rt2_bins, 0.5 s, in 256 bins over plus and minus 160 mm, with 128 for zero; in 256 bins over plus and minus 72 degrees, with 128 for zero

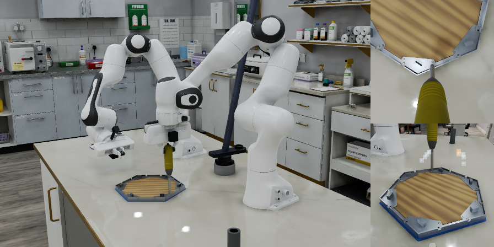R 430 -213 106, -20 95 -25, 98 21 0, 2. L 353 136 203, 0 -2 -100, -99 -10 0, 34. Camera 1062 1659 707, -45 -86 -23, -89 46 -2

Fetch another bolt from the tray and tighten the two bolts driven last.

0 128 128 128 128 128 128 255 128 128 129 128 128 128 169
